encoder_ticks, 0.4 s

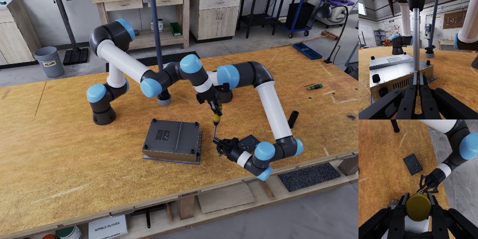R joints 36 21 79 122 71 -39, 520 170 323, 10 47 -87, 98 -20 1, 36. L joints -2 54 67 31 60 0, 536 183 108, -86 -52 1, -52 86 0, 3. Camera 1235 -184 999, -71 17 -69, 25 97 -2
2453,2286,2942,3434,2856,1601,36,2025,2666,2812,2406,2735,2046,3

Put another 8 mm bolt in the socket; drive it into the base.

2452,2286,2949,3441,2856,1600,26,2025,2665,2812,2405,2735,2046,4
